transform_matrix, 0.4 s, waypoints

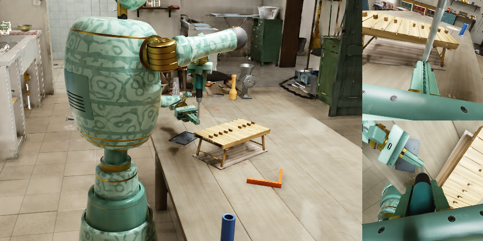R 448 -29 1033, 1 -1 -100, 62 -79 1, 31. L 451 -18 863, -17 -97 -20, -98 18 0, 2. Base. Camera -816 -1275 1507, 64 69 -34, 74 -67 2
right matrix: 0.786 0.618 0.005 0.448 0.618 -0.786 -0.006 -0.029 0.001 0.008 -1.000 1.033; gripper: 0.031
left matrix: -0.034 -0.984 -0.172 0.451 -0.195 0.176 -0.965 -0.018 0.980 0.001 -0.197 0.863; gripper: 0.002
base: 0.000 0.000 0.000

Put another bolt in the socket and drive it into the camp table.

right matrix: 0.815 0.579 0.003 0.449 0.579 -0.815 -0.001 -0.030 0.002 0.003 -1.000 1.030; gripper: 0.000
left matrix: -0.033 -0.984 -0.173 0.451 -0.189 0.176 -0.966 -0.018 0.981 0.000 -0.192 0.864; gripper: 0.003
